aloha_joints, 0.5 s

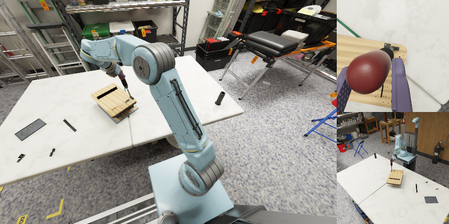R joints -18 36 21 71 -70 90 -120, 637 216 296, 34 -37 -86, -65 -75 7, 46. Torso joints 453. Base. Camera 11 159 674, 59 -21 -78, -34 -94 0
[-0.308, 0.637, 0.366, 1.232, -1.230, 1.567, -2.097, 0.64, 0.453, 0.000, 0.000, 0.000]

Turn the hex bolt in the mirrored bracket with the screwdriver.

[-0.306, 0.632, 0.367, 1.239, -1.229, 1.564, -2.095, 0.64, 0.453, 0.000, 0.000, 0.000]
